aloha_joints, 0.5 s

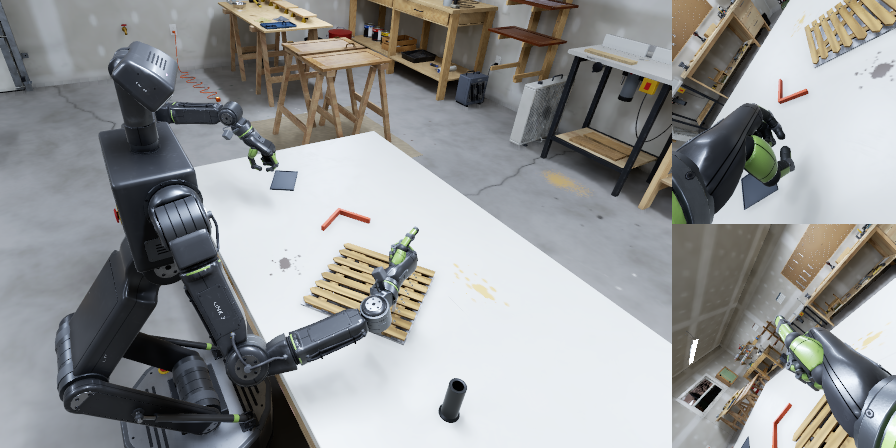R joints 8 35 11 91 125 -46 6, 522 -300 253, 24 96 11, 95 -26 16, 0, tips 65 95 79, 22 35 63, 6 32 58, -11 29 52, -27 35 68. L joints 25 79 -25 125 79 -59 5, 402 289 172, 0 0 -100, -82 57 0, 4, tips 17 -33 107, 18 -61 108, 6 -43 74, -10 -41 66, -22 -39 60. Torso joints 397. Base. Camera -52 -1002 942, 41 70 -59, 88 -48 4
[0.432, 1.387, -0.437, 2.180, 1.382, -1.021, 0.085, 0.04, 0.017, -0.033, 0.107, 0.018, -0.061, 0.108, 0.006, -0.043, 0.074, -0.010, -0.041, 0.066, -0.022, -0.039, 0.060, 0.133, 0.619, 0.186, 1.586, 2.174, -0.802, 0.113, 0.00, 0.065, 0.095, 0.079, 0.022, 0.035, 0.063, 0.006, 0.032, 0.058, -0.011, 0.029, 0.052, -0.027, 0.035, 0.068, 0.397, 0.000, 0.000, 0.000]

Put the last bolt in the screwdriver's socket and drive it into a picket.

[0.431, 1.388, -0.437, 2.180, 1.383, -1.020, 0.084, 0.04, 0.018, -0.033, 0.107, 0.018, -0.061, 0.108, 0.006, -0.043, 0.074, -0.010, -0.041, 0.066, -0.022, -0.039, 0.060, 0.130, 0.605, 0.188, 1.567, 2.174, -0.818, 0.087, 0.00, 0.065, 0.095, 0.079, 0.022, 0.037, 0.061, 0.005, 0.036, 0.056, -0.012, 0.031, 0.049, -0.027, 0.036, 0.065, 0.397, 0.000, 0.000, 0.000]
